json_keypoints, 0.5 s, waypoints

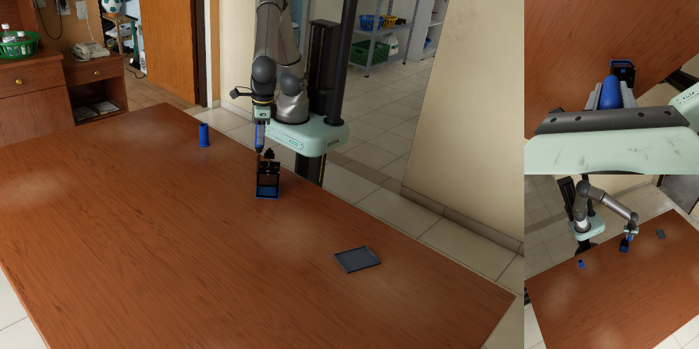R 461 249 231, 2 -1 -100, -65 -76 0, 31. Base. Camera 1305 1117 848, -60 -60 -53, -73 69 4
{"arm": {"points": [458.9, 249.6, 351.1, 477.5, 267.9, 231.2, 444.1, 229.4, 231.0]}, "base": [0.0, 0.0, 0.000]}

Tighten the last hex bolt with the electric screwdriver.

{"arm": {"points": [459.1, 249.6, 345.6, 473.9, 263.6, 225.6, 447.0, 232.7, 225.7]}}
